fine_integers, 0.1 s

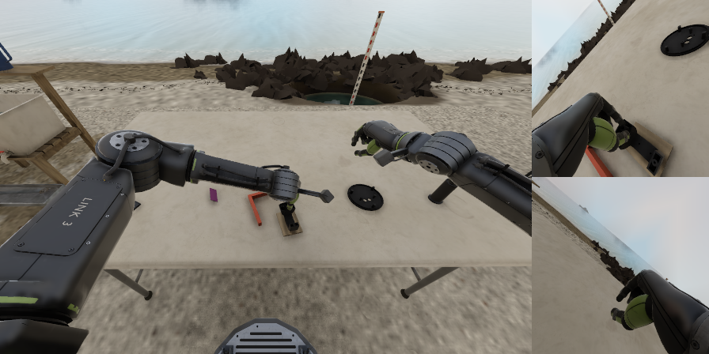R 562 -273 242, 48 13 -87, 84 22 50, 5, tips 15 33 124, 16 62 125, 6 44 74, -10 41 66, -21 39 59. L 486 -85 68, 0 0 -100, -96 28 0, 2, tips 15 -34 125, 16 -58 126, 6 -44 69, -10 -41 61, -21 -40 56. Base. Head 0 45. Camera 104 -2 578, 71 0 -71, 0 -100 0
56187,-27259,24206,16916,21868,5838,520,1523,3263,12408,1554,6178,12513,638,4387,7376,-1002,4054,6583,-2117,3898,5947,48597,-8453,6753,18789,-25149,-69,206,1519,-3354,12453,1580,-5752,12579,646,-4369,6931,-1008,-4086,6144,-2147,-4016,5552,0,0,0,6,7860

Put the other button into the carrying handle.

56192,-27255,24201,16913,21869,5828,530,1529,3222,12409,1499,6212,12508,633,4392,7390,-990,4041,6514,-2093,3892,5951,48605,-8458,6759,18791,-25148,-71,590,1520,-3058,12449,1583,-6034,12567,641,-4356,6943,-1046,-4116,6187,-2113,-4019,5547,6,-19,-2,8,7861
